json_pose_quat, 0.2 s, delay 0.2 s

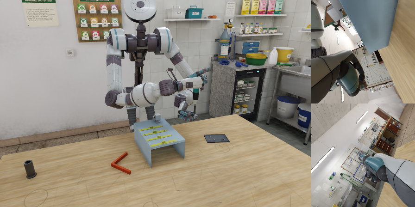R 675 212 431, -54 84 5, 84 54 3, 0, tips 85 117 98, 32 51 85, 7 51 84. L 723 145 179, 90 41 -12, -43 89 -16, 0, tips 24 -50 133, 28 -66 134, 9 -56 81. Base. Camera 1755 -470 752, -88 30 -37, 33 94 -1
{"right": {"position": [0.675, 0.212, 0.431], "rotation": [0.629, -0.321, -0.611, -0.356], "gripper": 0.000, "thumb": [0.085, 0.117, 0.098], "index": [0.032, 0.051, 0.085], "middle": [0.007, 0.051, 0.084]}, "left": {"position": [0.723, 0.145, 0.179], "rotation": [0.656, -0.217, 0.717, 0.090], "gripper": 0.000, "thumb": [0.024, -0.050, 0.133], "index": [0.028, -0.066, 0.134], "middle": [0.009, -0.056, 0.081]}, "base": [0.000, 0.000, 0.000]}

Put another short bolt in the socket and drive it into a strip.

{"right": {"position": [0.675, 0.212, 0.432], "rotation": [0.626, -0.323, -0.614, -0.354], "thumb": [0.083, 0.118, 0.098], "index": [0.032, 0.053, 0.078], "middle": [0.007, 0.053, 0.077]}, "left": {"thumb": [0.025, -0.053, 0.131], "index": [0.029, -0.063, 0.133]}}
